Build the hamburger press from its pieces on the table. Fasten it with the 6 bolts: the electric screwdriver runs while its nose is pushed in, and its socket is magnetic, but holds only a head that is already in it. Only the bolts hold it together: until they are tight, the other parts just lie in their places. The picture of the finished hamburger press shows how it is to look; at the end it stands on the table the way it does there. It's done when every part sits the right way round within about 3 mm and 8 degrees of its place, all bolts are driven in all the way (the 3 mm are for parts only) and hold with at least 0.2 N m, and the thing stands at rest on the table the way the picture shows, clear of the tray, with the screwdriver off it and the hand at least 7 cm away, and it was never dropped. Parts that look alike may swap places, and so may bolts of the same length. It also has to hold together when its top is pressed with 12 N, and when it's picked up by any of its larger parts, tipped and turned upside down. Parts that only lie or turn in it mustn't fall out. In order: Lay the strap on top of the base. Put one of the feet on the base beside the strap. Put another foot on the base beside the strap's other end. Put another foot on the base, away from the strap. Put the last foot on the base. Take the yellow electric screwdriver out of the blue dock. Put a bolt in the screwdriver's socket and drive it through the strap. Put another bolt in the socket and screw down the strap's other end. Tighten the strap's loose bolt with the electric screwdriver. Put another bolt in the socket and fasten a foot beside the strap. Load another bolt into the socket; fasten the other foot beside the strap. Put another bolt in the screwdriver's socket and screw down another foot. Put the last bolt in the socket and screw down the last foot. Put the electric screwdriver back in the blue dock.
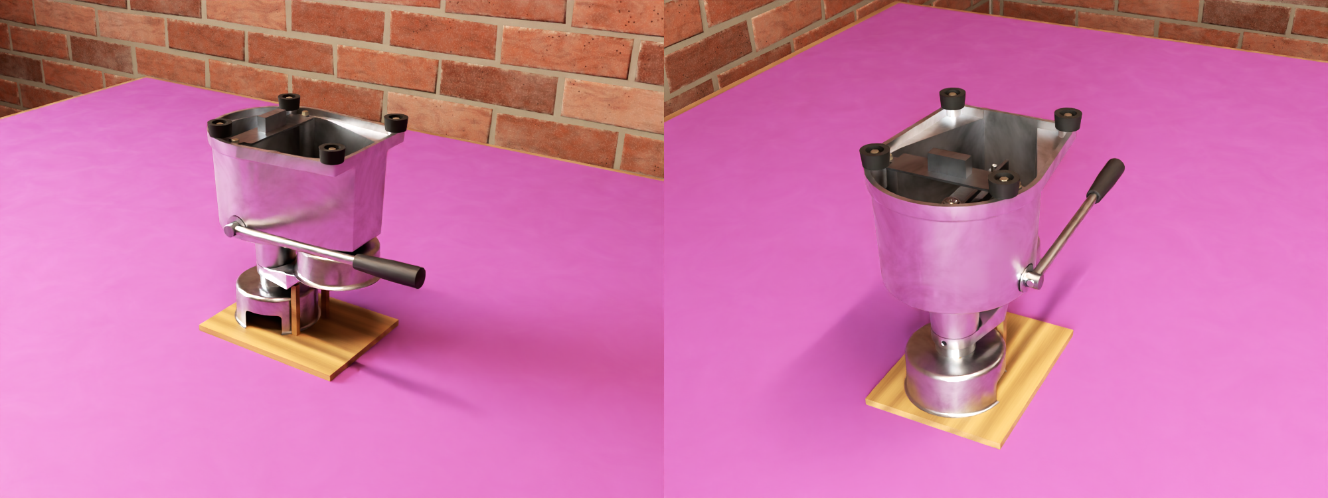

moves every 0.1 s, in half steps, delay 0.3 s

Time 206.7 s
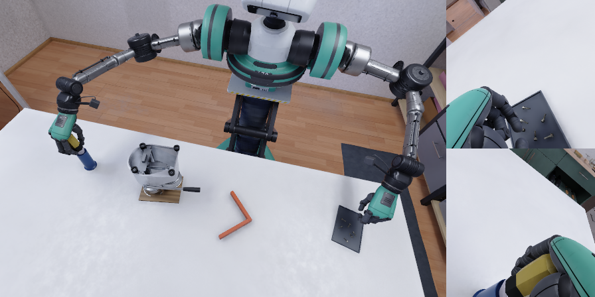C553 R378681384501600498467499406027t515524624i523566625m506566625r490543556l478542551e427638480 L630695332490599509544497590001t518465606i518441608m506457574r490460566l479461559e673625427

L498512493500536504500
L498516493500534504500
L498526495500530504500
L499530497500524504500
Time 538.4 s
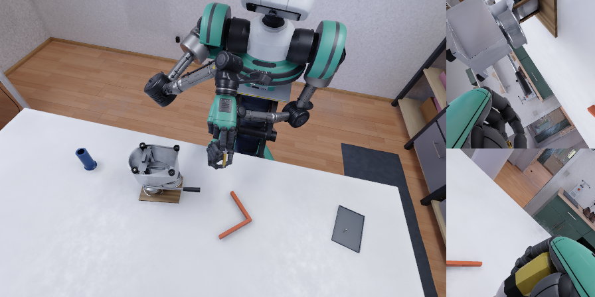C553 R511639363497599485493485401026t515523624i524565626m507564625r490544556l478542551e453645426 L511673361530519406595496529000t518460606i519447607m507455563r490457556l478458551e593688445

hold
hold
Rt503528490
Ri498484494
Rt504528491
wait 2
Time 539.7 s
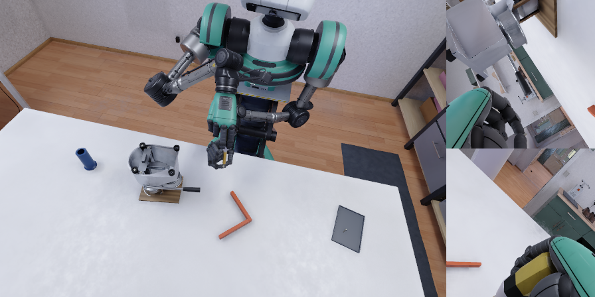C553 R511637363497599485493485401026t515523624i524565625m506564625r490544556l478542551e453645425 L511673361530519406595496529000t518460606i519447607m507455563r490457556l478458551e593688445

hold
R500500500
R498506499
R498510499
R499512502
R501514503
R501516503
hold
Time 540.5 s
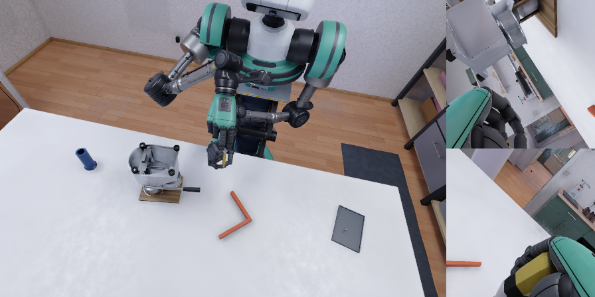C553 R510638363497599485493485401026t515523624i524565625m506564625r490544556l478542551e453645426 L511673361530519406595496529000t518460606i519447607m507455563r490457556l478458551e593688445

hold
hold
hold
hold
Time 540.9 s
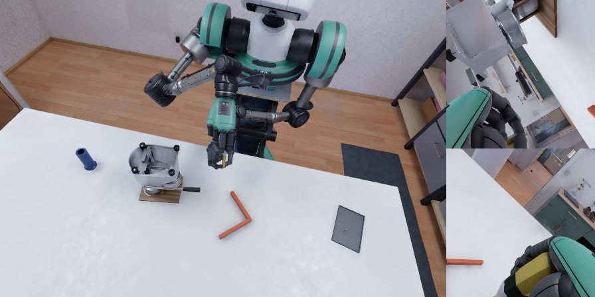C553 R510642363497599485492484401026t515523624i524565625m506564625r490544556l478542551e452647428 L511673361530519406595496529000t518460606i519447607m507455563r490457556l478458551e593688445

hold
hold
R500496500
R502492501
R501490503
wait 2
R500494500
hold
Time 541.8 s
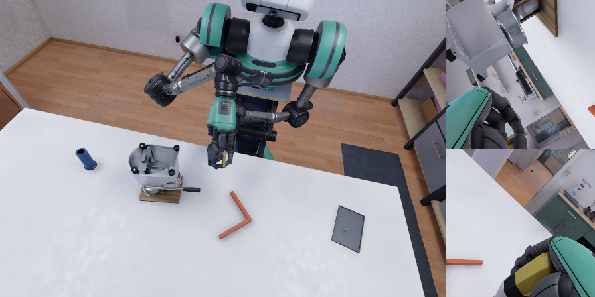C553 R511641363497599485493485401026t515524624i524565625m506564625r490544556l478542551e453647427 L511673361530519406595496529000t517460606i519447607m507455563r490457556l478458551e593688445

hold
hold
hold
hold
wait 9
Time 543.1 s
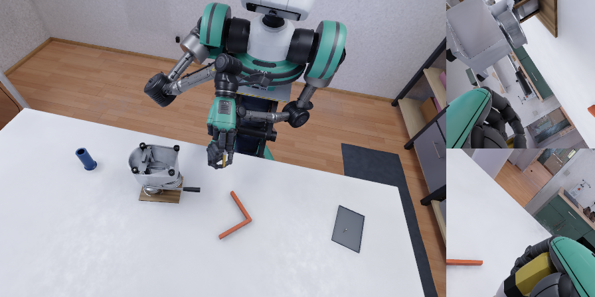C553 R510641363497599485493485401026t515524624i524565625m506564625r490544556l478542551e453647427 L511673361530519406595496529000t517460606i519447607m507455563r490457556l478458551e593688445

hold
hold
hold
hold
hold
Lt502495498
Ri497483494
hold
Rt504529490 Lt501495498
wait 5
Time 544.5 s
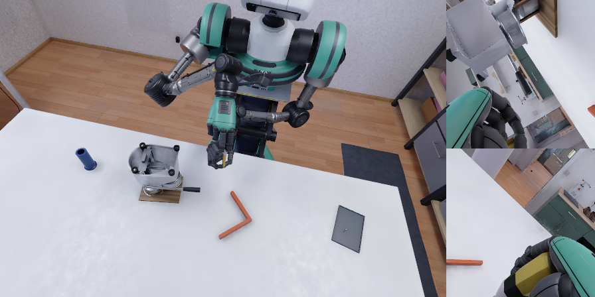C553 R510641363497599485493485401026t515523624i524565625m506564625r490544556l478542551e453647427 L511673361530519406595496529000t518460606i519447607m507455563r490457556l478458551e593688445

hold
hold
hold
hold
hold
hold
hold
hold
hold
hold
hold
hold
hold
hold
hold
hold
hold
hold
hold
Rt503528490
hold
Rt503528491
hold
hold
hold
hold
hold
hold
hold
hold
hold
hold
hold
hold
hold
hold
hold
Rm500490496
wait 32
Rt502529491
hold
hold
hold
Rt503529490
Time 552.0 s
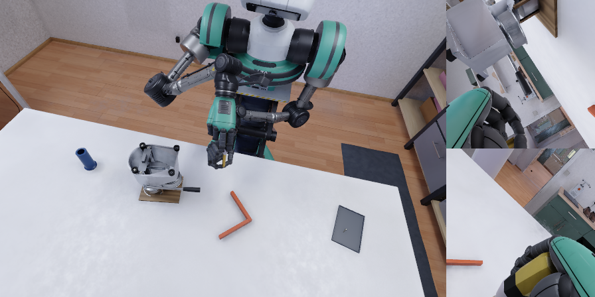C553 R510641363497599485493485401026t515523624i524565625m507564625r490544556l478542551e453647427 L511673361530519406595496529000t518460606i519447607m507455563r490457556l478458551e593688445

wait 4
Rt504529490
hold
Ri496483494
Rt503528491 Lt500498499i500503498
Ri497483494 Lt500501500i500499500
hold
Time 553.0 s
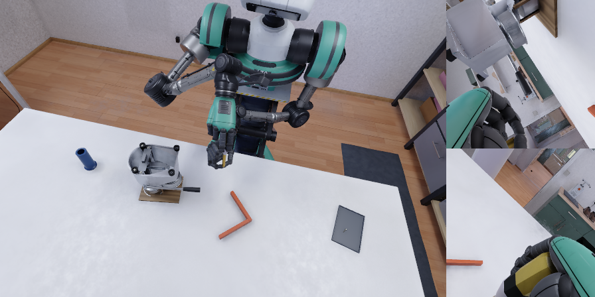C553 R510641363497599485492485401026t515524624i524565625m507564625r490544556l478542551e453647427 L511673361530519406595496529000t518460606i519447607m507455563r490457556l478458551e593688445

Lt500502500i500498500
Lt500502500i500498500
Lt500502500i499497500m500501505r500502504l501502504
Lm500500506r500501504l500501503
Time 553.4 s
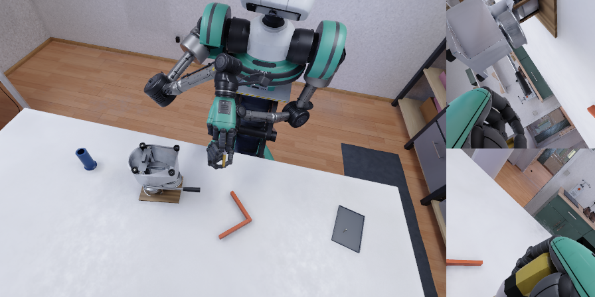C553 R510641363497599485492484401026t515523624i523565625m506564625r490544556l478542551e453646427 L511673361530519406595496529000t517460606i519447607m507455563r490457556l478458551e593688445

Lm500500506r500502507l501502506
Lt500503500i500497500m500499504l500500503
Lm500500502r500500503l500500503
R501492503 Lm500500502r500500502l500500502
R501482503e498486495 Lm500500502r500500502
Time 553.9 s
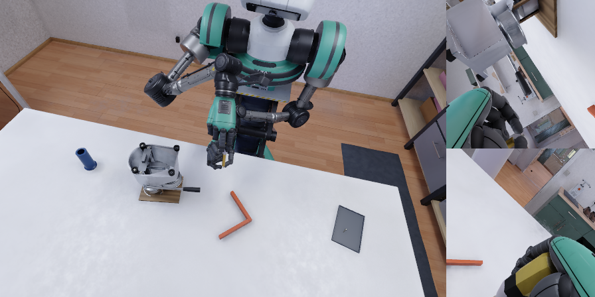C553 R510641363497599485493485401026t515523624i523565625m506564625r490544556l478542551e453646427 L511673361530519406595496529000t517463606i519443607m507456569r490459560l478460555e593688445

R499462502e492466488
R497442503e483442483 Lm500500502r500500502l501500501
R487422506e473420487 L500500506e501502496
R474406507e465402497 L497496514e504500491
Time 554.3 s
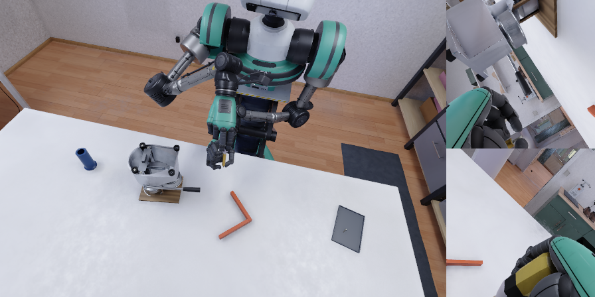C553 R511639363497599485493485401026t515523624i523565625m506564625r490544556l478542551e453645426 L511673361530519406595496529002t517465606i519441607m507456572r490459565l478461558e593687445

R463398507e459394512 L491492529e505498482
R458398509e461398524 L485490546e505496476
R443416514498500499500e456418543 L483488556e499498485
R423446517i498484494 L484490558
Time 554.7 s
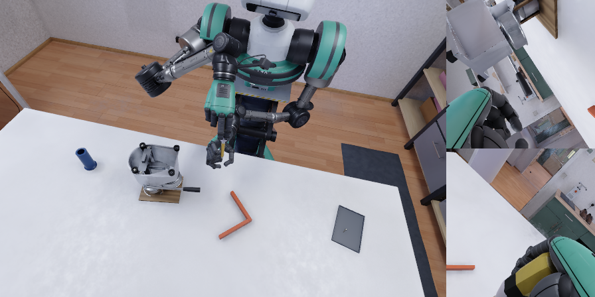C553 R508625364496599485493484401026t515523624i523565625m506564625r490544556l478542551e447630424 L511673362530519406595496529003t517466606i519440607m507456574r490459566l479461559e593688444

R409488520t502528490 L487490551e490500509
R409524520500500500500 L489490534e493498497
R412544522 L494494517
R415548521t502528491e453520600
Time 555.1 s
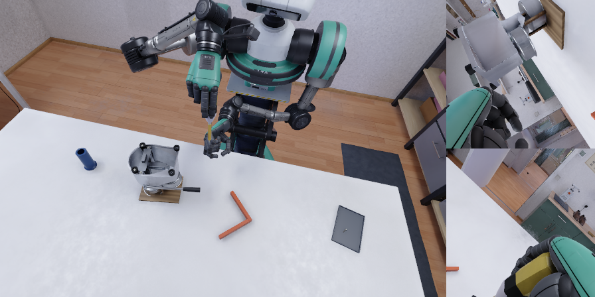C553 R496609366496599484492484402026t515523624i523565625m506564625r490544556l478542551e438614432 L508671373529519406596496529003t517466606i519440607m507456574r490459566l479461559e593687442

R431546518
R454546514e480516567
R477540508i499484495
R494530504
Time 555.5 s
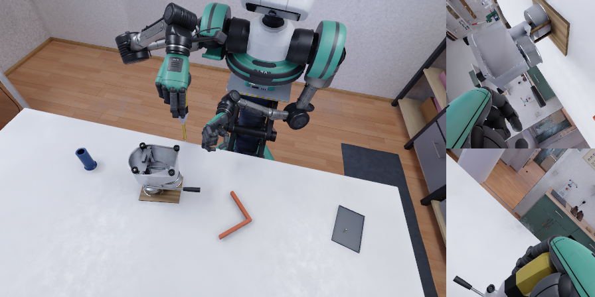C553 R477616371497599484493484402026t515524624i522565625m506564625r490544556l478542551e428619451 L506670377530519406596496529003t517466606i519440607m507456574r490459566l479461559e592687442

R503518503
L500498500
hold
Rt503528491
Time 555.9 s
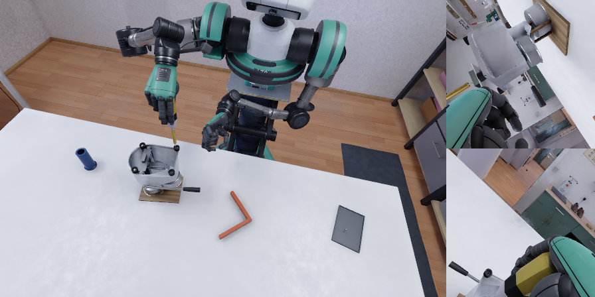C553 R471625373496599484493484402026t514524624i524565625m506564625r490544556l478542551e425622461 L506670377530519406595496530003t517466606i519440607m507456574r490459566l479461559e593687442

hold
R500498500
hold
Rt504528491
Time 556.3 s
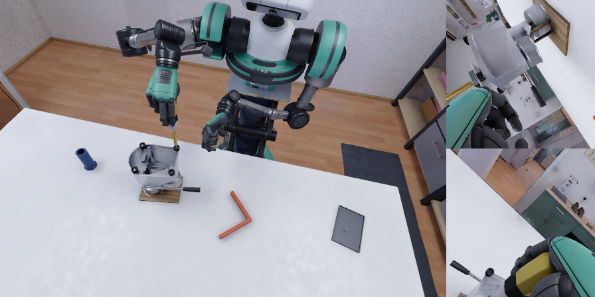C553 R471626373496599484492484402026t514524624i524565625m507565625r490544556l478542551e425622462 L506670377530519406595496530003t517466606i519440607m507456574r490459566l479461559e592687442

hold
hold
Ri497483494
hold
hold
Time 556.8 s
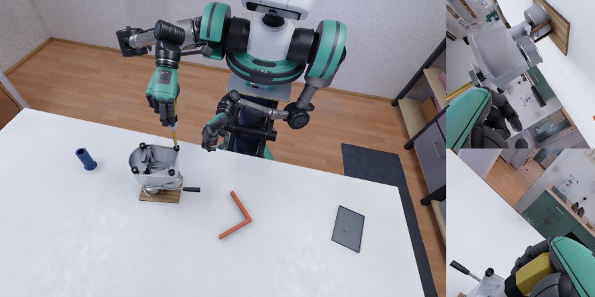C553 R471626373496599484492484402026t514524624i524565625m507564625r490544556l478542551e425622462 L506670377530519406595496530003t517466606i519440607m507456574r490459566l479461559e592687442

Ri498484495
hold
hold
hold
hold
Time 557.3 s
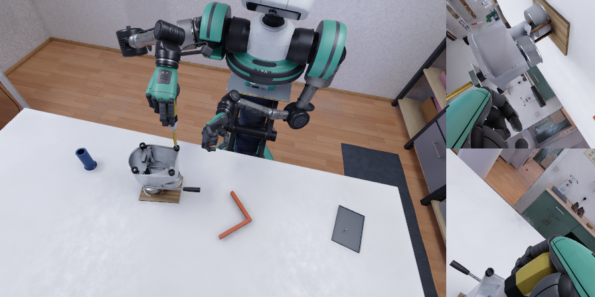C553 R471626373496599484492484402026t515524624i523565625m507564625r490544556l478542551e425622462 L506670377530519406595496530003t517466606i519440607m507456574r490459566l479461559e592687442

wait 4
R501498503
R501502503
R500504504
R500504504
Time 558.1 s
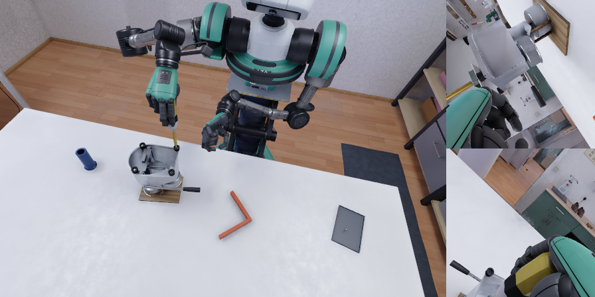C553 R471626373496599484492484402026t515524624i524565625m507564625r490544556l478542551e425622462 L506670377530519406595496530003t517466606i519440607m507456574r490459566l479461559e592687442

R500504504
R499506502
R500506500
R502506501i497483494
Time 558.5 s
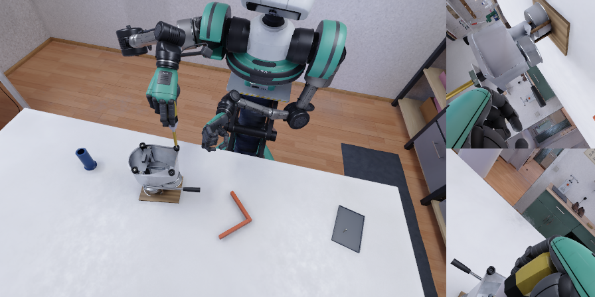C553 R471627373496599484492484402026t515524624i524565625m507564625r490544556l478542551e425622463 L506670377530519406595496530003t517466606i519440607m507456574r490459566l479461559e592687442

R502506501
R502496501
R500496500
Ri498484495
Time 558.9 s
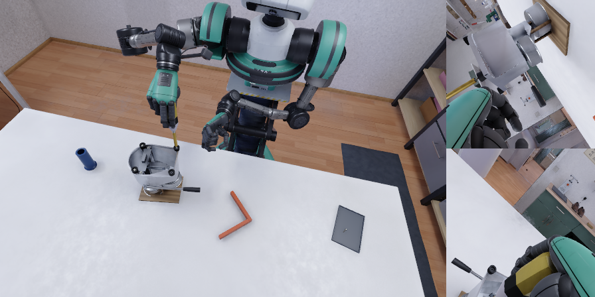C553 R471629373496599484492484402026t515524624i523565625m507564625r490544556l478542551e424622464 L506670377530519406595496530003t517466606i519440607m507456574r490459566l479461559e592687442

hold
hold
hold
hold
hold
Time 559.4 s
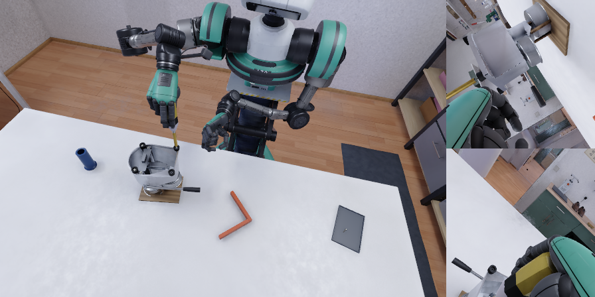C553 R471629373496599484492484402026t515524624i523565625m507564625r490544556l478542551e424622464 L506670377530519406595496530003t517466606i519440607m507456574r490459566l479461559e592687442

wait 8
R501500503
R501504503
R502504501
R502504501
